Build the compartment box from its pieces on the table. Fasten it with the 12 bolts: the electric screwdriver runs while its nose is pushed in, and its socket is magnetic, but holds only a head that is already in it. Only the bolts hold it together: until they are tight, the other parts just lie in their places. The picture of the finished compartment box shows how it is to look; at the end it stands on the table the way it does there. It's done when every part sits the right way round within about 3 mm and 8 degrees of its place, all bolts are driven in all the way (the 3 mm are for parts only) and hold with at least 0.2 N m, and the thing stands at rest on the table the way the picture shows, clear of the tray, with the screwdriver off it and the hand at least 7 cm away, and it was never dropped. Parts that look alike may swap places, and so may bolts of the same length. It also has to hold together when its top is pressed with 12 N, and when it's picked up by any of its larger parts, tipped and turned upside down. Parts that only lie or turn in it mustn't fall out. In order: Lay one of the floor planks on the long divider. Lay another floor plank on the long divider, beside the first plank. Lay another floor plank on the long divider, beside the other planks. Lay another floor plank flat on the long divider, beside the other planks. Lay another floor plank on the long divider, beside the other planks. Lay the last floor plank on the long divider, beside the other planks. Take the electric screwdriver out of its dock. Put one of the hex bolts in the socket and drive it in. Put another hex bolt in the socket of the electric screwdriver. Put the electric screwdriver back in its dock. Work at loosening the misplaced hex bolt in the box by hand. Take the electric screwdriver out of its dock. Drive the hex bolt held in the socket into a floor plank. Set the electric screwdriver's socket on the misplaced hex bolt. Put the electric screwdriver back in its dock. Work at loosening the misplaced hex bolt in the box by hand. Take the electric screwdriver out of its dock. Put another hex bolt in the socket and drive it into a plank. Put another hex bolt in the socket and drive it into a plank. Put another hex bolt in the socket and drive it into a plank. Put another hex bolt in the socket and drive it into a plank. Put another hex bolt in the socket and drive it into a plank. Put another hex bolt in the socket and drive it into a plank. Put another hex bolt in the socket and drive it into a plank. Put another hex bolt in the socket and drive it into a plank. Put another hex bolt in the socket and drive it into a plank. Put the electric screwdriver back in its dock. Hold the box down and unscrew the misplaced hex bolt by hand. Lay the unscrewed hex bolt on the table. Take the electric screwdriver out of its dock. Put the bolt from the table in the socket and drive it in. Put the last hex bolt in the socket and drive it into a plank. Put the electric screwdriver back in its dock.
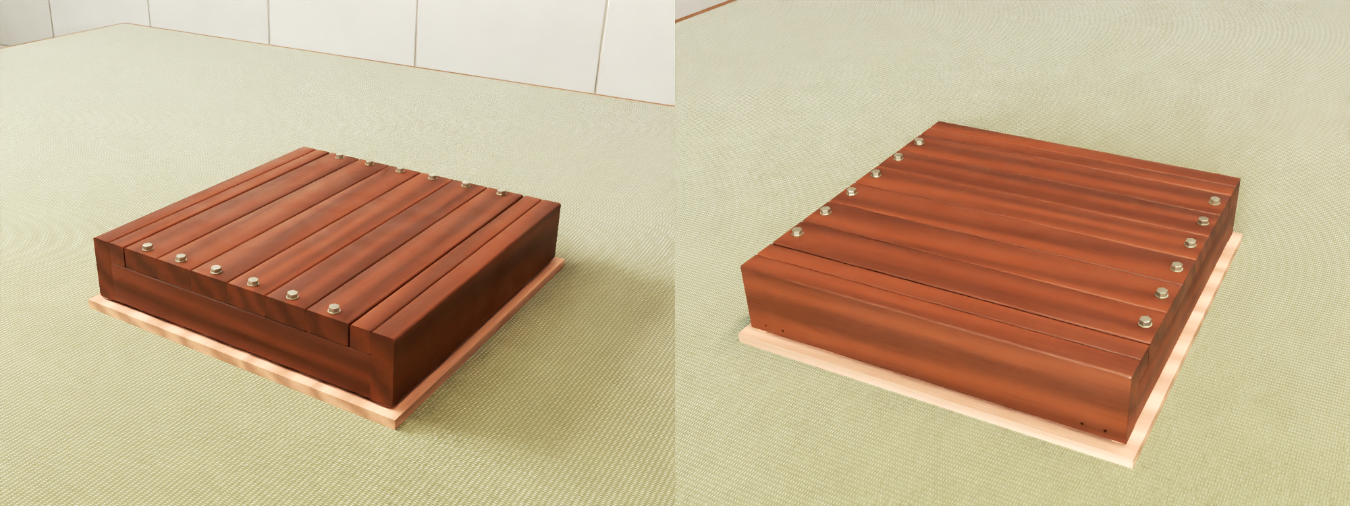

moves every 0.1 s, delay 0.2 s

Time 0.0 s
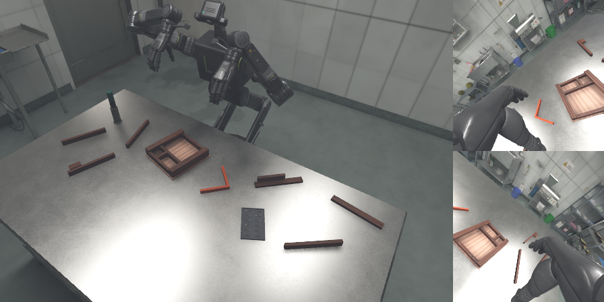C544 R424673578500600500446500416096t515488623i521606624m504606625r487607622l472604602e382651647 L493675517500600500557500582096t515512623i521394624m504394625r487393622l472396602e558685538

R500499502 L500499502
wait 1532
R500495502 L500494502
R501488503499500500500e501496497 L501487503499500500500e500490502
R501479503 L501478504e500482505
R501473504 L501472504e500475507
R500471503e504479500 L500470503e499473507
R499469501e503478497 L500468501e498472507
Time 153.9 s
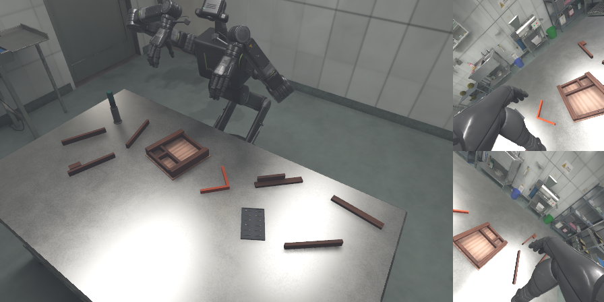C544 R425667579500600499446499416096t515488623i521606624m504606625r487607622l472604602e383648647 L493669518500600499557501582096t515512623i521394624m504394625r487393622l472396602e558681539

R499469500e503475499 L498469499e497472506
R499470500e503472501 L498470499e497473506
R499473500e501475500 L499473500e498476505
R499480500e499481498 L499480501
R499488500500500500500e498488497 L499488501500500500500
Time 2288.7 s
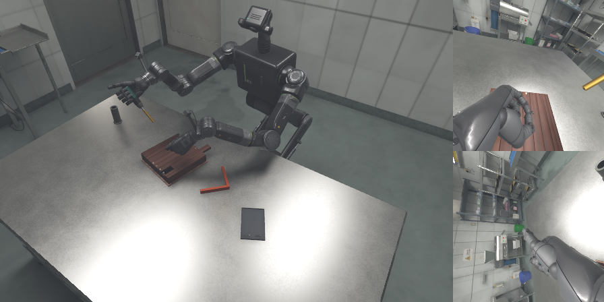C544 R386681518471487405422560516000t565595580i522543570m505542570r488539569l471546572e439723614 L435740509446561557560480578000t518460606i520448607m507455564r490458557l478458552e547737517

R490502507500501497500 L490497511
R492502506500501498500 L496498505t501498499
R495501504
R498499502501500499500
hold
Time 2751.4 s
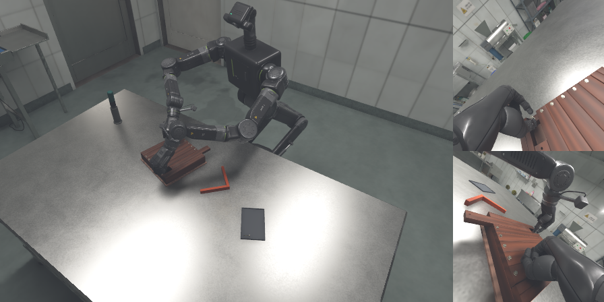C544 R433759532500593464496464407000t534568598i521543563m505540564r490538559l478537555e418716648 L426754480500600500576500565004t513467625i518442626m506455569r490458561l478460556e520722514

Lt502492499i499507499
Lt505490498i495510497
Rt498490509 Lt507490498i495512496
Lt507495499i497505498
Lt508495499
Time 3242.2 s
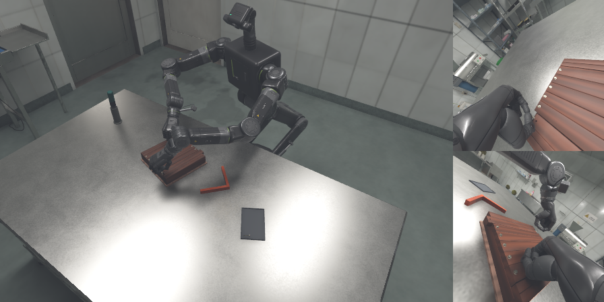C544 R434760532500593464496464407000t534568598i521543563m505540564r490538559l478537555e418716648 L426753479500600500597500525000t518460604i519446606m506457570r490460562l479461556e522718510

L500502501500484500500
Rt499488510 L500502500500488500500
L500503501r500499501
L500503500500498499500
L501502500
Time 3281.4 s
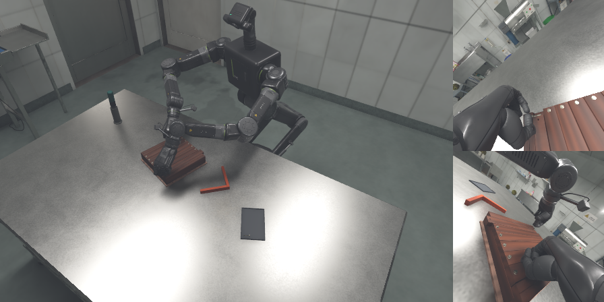C544 R433760532500593464496464407000t534568598i521543563m505540564r490538559l478537555e418716648 L430754477501600500555500583000t518461603i520446604m506457571r490460563l479461556e520718511

Lm500500502r499499503
Lt499502501m500500502r500500502l500500502
Lr500500501
Lm500499502
Lm500499501
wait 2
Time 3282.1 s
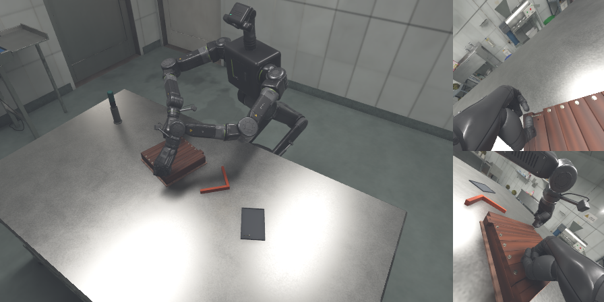C544 R433760532500593464496464407000t534568598i521543563m505540564r490538559l478537555e418716648 L430754477500600500555500583003t517466606i518440608m506457574r490460566l479461560e520719511

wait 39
L500501500i500501500
L500503500e500497499
L500505500
L500504499
L500505500
L500503501
L500502501
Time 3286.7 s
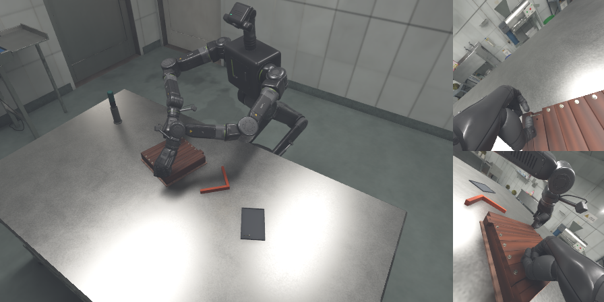C544 R434760532500593464496464407000t534568598i521543563m505540564r490538559l478537555e418716648 L430756477500600500555500583003t517466606i518440608m506456575r490460566l479461560e521718511

L500502500
hold
hold
hold
hold
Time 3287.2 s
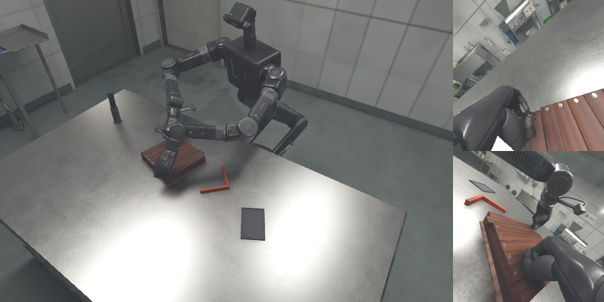C544 R434760532500593464496464407000t534568598i521543563m505540564r490538559l478537555e418716648 L430757477500600500555500583003t517466606i518441608m506456575r490460566l479461560e521719511

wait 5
Lt500496500i500505500
hold
Li500505500
Lt500498500i500505500
Lt500502500i500501500
Lt501500498i501502498m500500498r500500499l500500499
Lt501498498i501502498m500500497r500500497l501500497
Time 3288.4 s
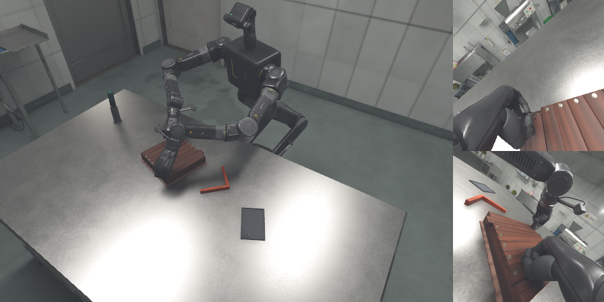C544 R434760532500593464496464407000t534568598i521543563m505540564r490538559l478537555e418716648 L430757477500600500555500583000t517463607i519445608m506456574r490460566l479461560e521719511

Lt501496498i501503499m500500497
Li500503499m500500497r500500497l501500497
Lt500495498i500504498m500500497r500500497l500500497
L500499500m500500497r500500497
L501497500m500500497r500500497l500499498
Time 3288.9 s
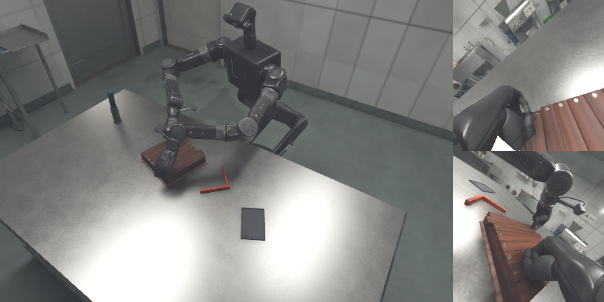C544 R434760532500593464496464407000t534568598i521543563m505540564r490538559l478537555e418716648 L430757477500600500555500583000t518463606i519446607m506456571r490460563l479461557e521719511

L501495499i501504498m500500497r500500497l501499498
L501493499m500500497l500499498
Rt499488509 L502492499m500500497r500499498l500499498
L502490499t501496498
L502489499m500499498l500499499
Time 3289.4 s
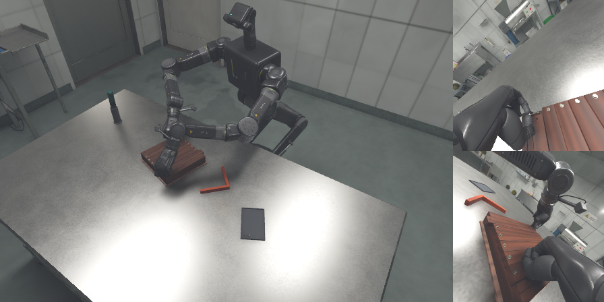C544 R433760532500593464496464407000t534568598i521543563m505540564r490538559l478537555e418716648 L430756477500600500555500583000t517463606i519446608m507456566r490460558l479460553e521718511

L500490500r499499499
L500492500
L499495501r499498499
hold
Lr500499500
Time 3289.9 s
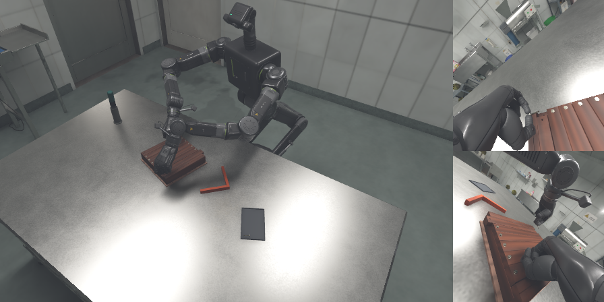C544 R433760532500593464496464407000t534568598i521543563m505540564r490538559l478537555e418716648 L431751476500600500555500583000t518463606i519446608m507455563r490459557l478459551e521717510

Rt498488510 L500499500
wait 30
Rt497488510
hold
hold
hold
L505500501500498500500
L512500502500496500500
L519500501500494500500
L523499500500493500500
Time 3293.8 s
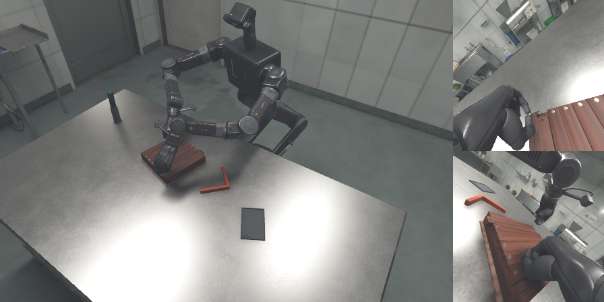C544 R434760532500593464496464407000t534568598i521543563m505540564r490538559l478537555e418716648 L431750476500600500555500584000t518463606i519446608m507455563r490457557l478459551e521716510

L526499501501492500500
L528500502501491499500
L530500502500491499500
Rt498489509 L531501502500491499500
L531501502500491500500e523502492
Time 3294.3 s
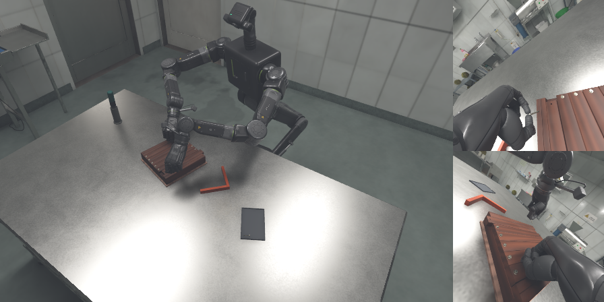C544 R434760532500593464496464407000t534568598i521543563m505540564r490538559l478537555e418716648 L443750477500600500543500590000t518463606i519446608m507455563r490457557l478459551e531719507

L530501502501491500500
L530501502501491499500
L529502502500491499500
L529503503500490499500
L529503504500490500500
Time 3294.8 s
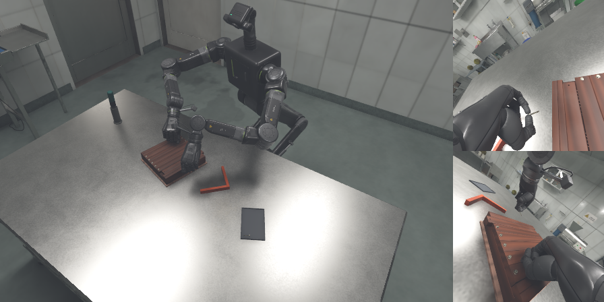C544 R434760532500593464496464407000t534568598i521543563m505540564r490538559l478537555e418716648 L459751479500600500528500596000t518463606i519446608m507455563r490457557l478459551e543721503

L529502503500491500500
L529503502501491499500
L529503502501491499500
L528504502500491500500
L528504502500491499500e522498498
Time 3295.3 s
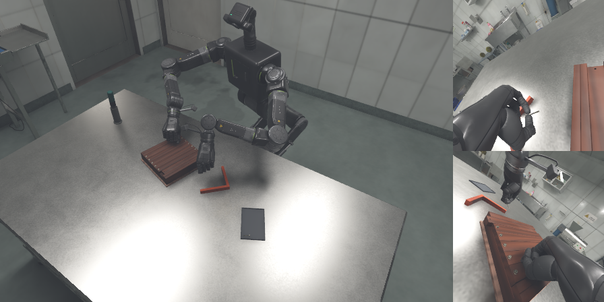C544 R434760532500593464496464407000t534568598i521543563m505540564r490538559l478537555e418716648 L475752480500600500511500599000t518463606i519446608m507455563r490457557l478459551e554723502

L529504503500491499500
Rt499488509 L530504503501491499500
L530505503501491500500
L529504502500491500500
L528505502500491499500
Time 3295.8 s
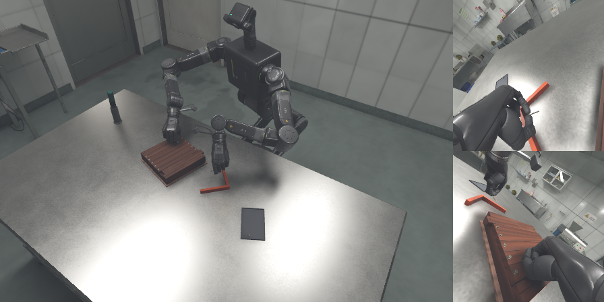C544 R434760532500593464496464407000t534568598i521543563m505540564r490538559l478537555e418716648 L490755482500600500495500600000t518463606i519446608m507455563r490457557l478459551e565723502

L527505501500491499500
L527505501500491499500
L526505501500492500500
L525505502500493500500
L524506502501493500500
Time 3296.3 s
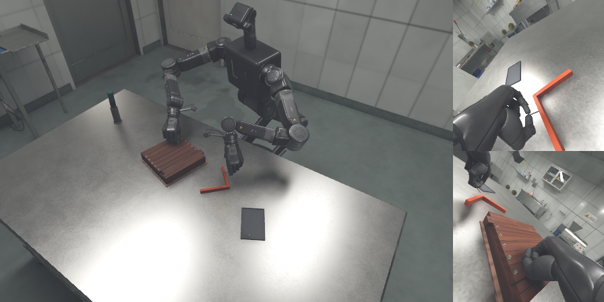C544 R434760532500593464495464407000t534568598i521543563m505540564r490538559l478537555e418716648 L505757483500600500479500598000t518463606i519446608m507455563r490457557l478459551e577722503

L523507502501493499500
L522507502500493499500
Rt499489510 L520507501500493499500
L518508501500494500500t501496499
L516508501500495500500
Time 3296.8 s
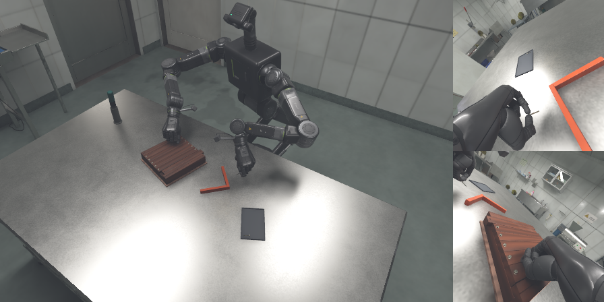C544 R434760532500593464495464407000t534568598i521543563m505540564r490538559l478537555e418716648 L518761484500600500466500594000t518463606i519446608m507455563r490457557l478459551e587718505

L513507501500496500500
L509506501500497499500t501496498
Rt499488509 L505505501500498499500
L502506501
L501505500
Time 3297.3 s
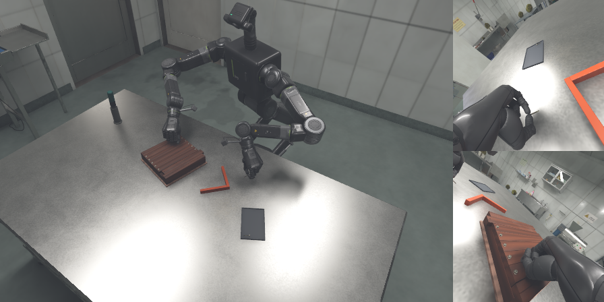C544 R434760532500593464495464407000t534568598i521543563m505540564r490538559l478537555e418716648 L526765484500600500458500591000t518463607i519447607m507455563r490457557l478459551e593714506

L500504500e501497499
L499504500
L499504500
L499503500
L499502500
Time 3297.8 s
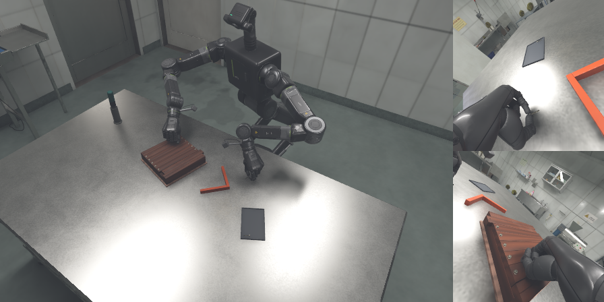C544 R434760532500593464495464407000t534568598i521543563m505540564r490538559l478537555e418716648 L527767485500600500458500591000t518463607i519447607m507455563r490457557l478459551e594714506

L498502500
L498502500t499497499i500503500
hold
L499499500i500503499
Lt500496498
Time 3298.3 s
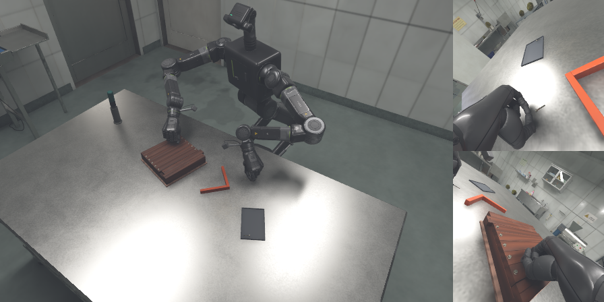C544 R434760532500593464495464407000t534568598i521543563m505540564r490538559l478537555e418716648 L527769484500600500458500591000t518461605i520449607m507455563r490457557l478459551e593715506

Li501504498
hold
hold
hold
hold
Rt499487510
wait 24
Rt499486510
hold
hold
hold
hold
hold
hold
hold
Rt499487510
hold
L499496500t500497499i500502499m500500501r500500501l500500501
L499490500t500500499i499498500m500501505r500501504l501502502
L500480500t500504500i499493500m500501509l501502505
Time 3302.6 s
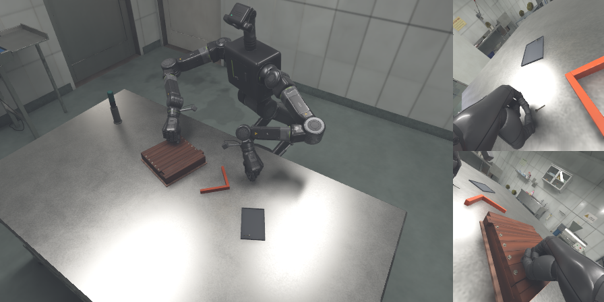C544 R434760532500593464495464407000t534568598i521543563m505540564r490538559l478537555e418716648 L527769484500600500458500591000t518460606i520450607m507455563r490457557l478459551e593714506

L500470500t500505501i499492501r500502507l501503505
L499463500500501500500t500504501i499494501m500500505l500501502
L497462502500503500500r500501504l500500502
L494468504500507499500m500500502r500500502l500500502
L491477506500511499500
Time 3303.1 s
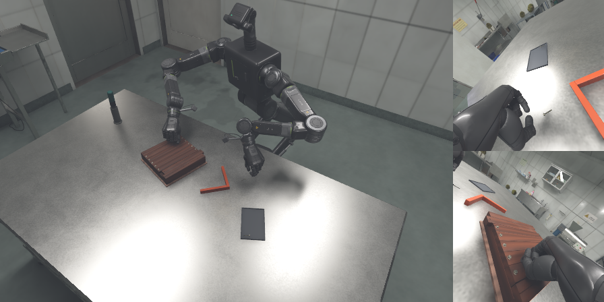C544 R434760532500593464495464407000t534568598i521543563m505540564r490538559l478537555e418716648 L527757484500600500458500591001t517465606i518442608m507456572r490460564l479462557e594711505

L488487507500515500500
L487494508500518500500l500499501
L486497509500520500500
L486498509500520500500
L487498509500520500500
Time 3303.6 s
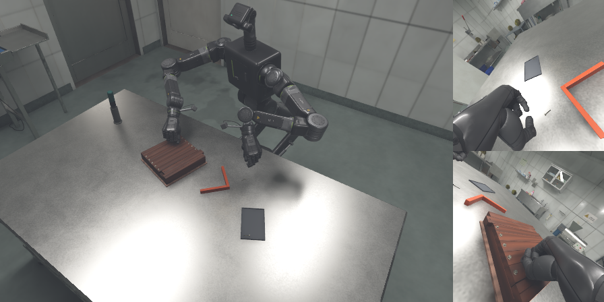C544 R434760532500593464495464407000t534568598i521543563m505540564r490538559l478537555e418716648 L523747487500600500478500598002t517466606i518441608m507456574r490460566l479462559e594708505

L487498508500519500500
L487498508500520500500
L486498508501520500500
L486498509501519500500
L485497509500519501500
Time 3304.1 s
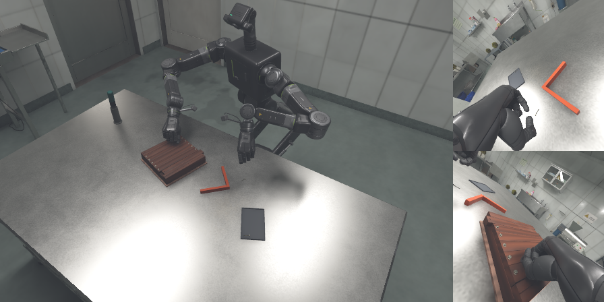C544 R434760532500593464495464407000t534568598i521543563m505540564r490538559l478537555e418716648 L517746491501600500510500599002t517466606i518441608m507456574r490460566l479461559e596706506

L485497509500520501500
L486498508500520500500
L486498508500519500500
L486498508500519500500
L486497509500520501500
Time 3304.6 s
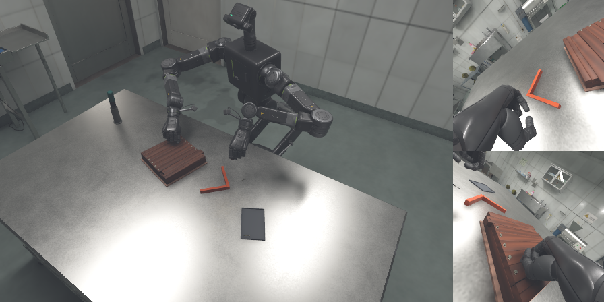C544 R434760532500593464495464407000t534568598i521543563m505540564r490538559l478537555e418716648 L509745495501600500548500588002t517466606i518441608m507456574r490460566l479461559e598704506

L486498509500520500500
L486498509500519500500
L486498509501519500500
L486498509501520500500
L486499509500520501500
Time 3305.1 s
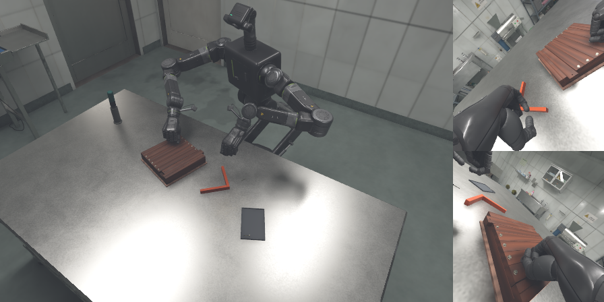C544 R434760532500593464495464407000t534568598i521543563m505540564r490538559l478537555e418716648 L503744499501600499573500569002t517466606i518441608m507456574r490460566l479461559e598704506

L485499509500520501500
L486500509500519500500
L485499509500519500500e490506496
Rt500488510 L486500509500520500500
L485499509500520500500
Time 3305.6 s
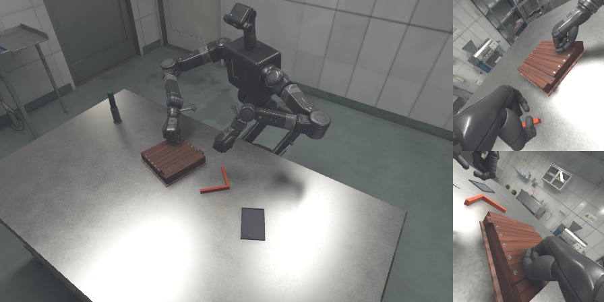C544 R434760532500593464495464407000t534568598i521543563m505540564r490538559l478537555e418716648 L495743504500600499593500536002t517466606i518441608m507456574r490460566l479461559e595706505

L486500509500520500500
L487500508500519500500
L487500508500519500500
L487500509500520500500
L486499509501520500500
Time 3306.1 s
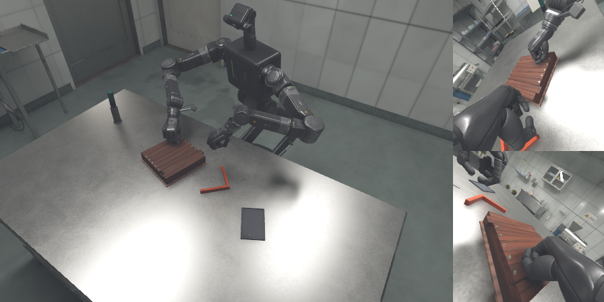C544 R433760532500593464495464407000t534568598i521543563m505540564r490538559l478537555e418717648 L489743508500600499600500505002t517466606i518441608m507456574r490460566l479461559e589711503

Rt499487510 L486499509500520500500
L486500509500519500500
L486500509500519500500
L487500509500520500500
L487499509500520500500
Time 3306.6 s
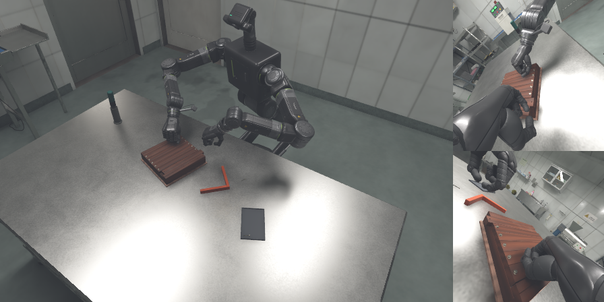C544 R433760532500593464495464407000t534568598i521543563m505540564r490538559l478537555e418717648 L481743513500600499594500467002t517466606i518441608m507456574r490460566l479461559e578717501

Rt499488509 L487499509500520500500
L487499508500518500500
L487500508500517500500
L489499507500515500500
L492499506500511500500
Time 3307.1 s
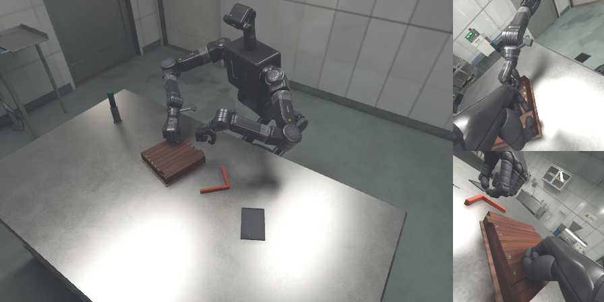C544 R433760532500593464495464407000t534568598i521543563m505540564r490538559l478537555e418717648 L475743518499600500577500436002t517466606i518441608m507456574r490460566l479461559e565721501

L495499503500506500500
Rt498487510
hold
L500500500
hold
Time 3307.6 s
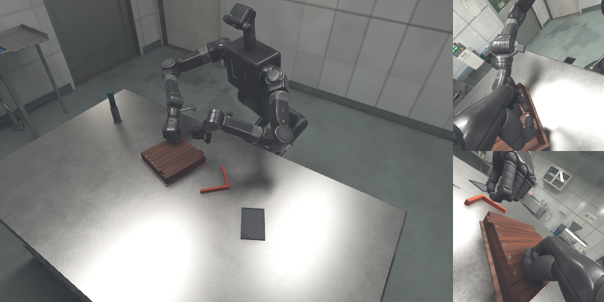C544 R433760532500593464495464407000t534568598i521543563m505540564r490538559l478537555e418717648 L471743520499600500565500424002t517466606i518441608m507456574r490460566l479461559e557722501

hold
Lt500503504i499496505
Lt500513513i497483514
Lt501529517i496466516
Lt500539512i498462508
Lt499528504i500476501
Lt497516499i501488498
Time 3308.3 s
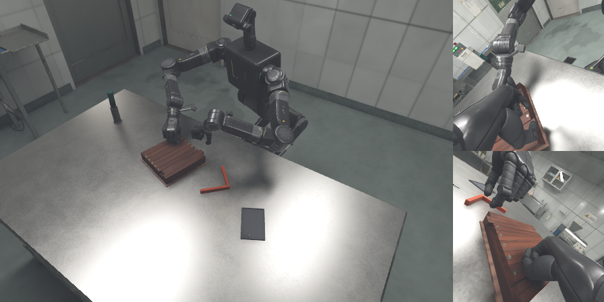C544 R434760532500593464495464407000t534568598i521543563m505540564r490538559l478537555e418717648 L471743520499600500565500424027t518480620i515421624m507456574r490460566l479461559e558722501

Lt498507498
hold
Lt499499500i501500500
L499503500t499492501i500504501
L499508500
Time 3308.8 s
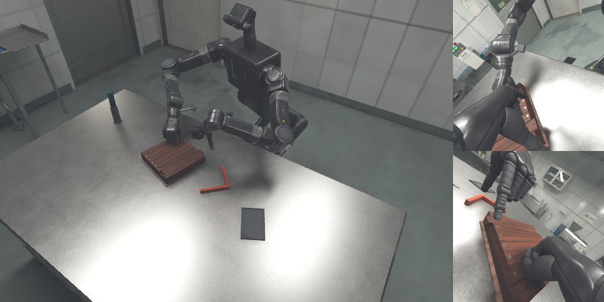C544 R434760532500593464495464407000t534568598i521543563m505540564r490538559l478537555e418717648 L471743520499600500565500424072t516512623i515394624m507456574r490460566l479461559e558722501

L499512501i500507501
Rt498488510 L500512501i500508501
L500509500i500507500
Li500505500
Lt501506499i500505500
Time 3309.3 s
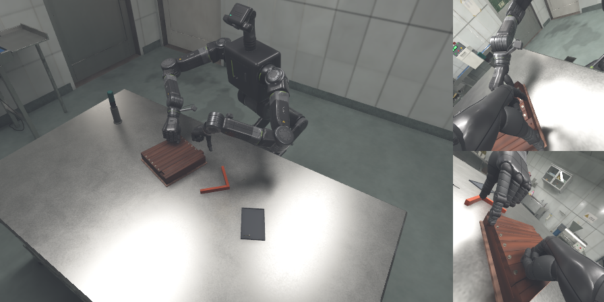C544 R434760532500593464495464407000t534568598i521543563m505540564r490538559l478537555e418717648 L471747521499600500565500424059t514503625i515403625m507456574r490460566l479461559e558724502

Li500506500
Lt500503500i500506500
Li500505500
Li500506500
Li500505500
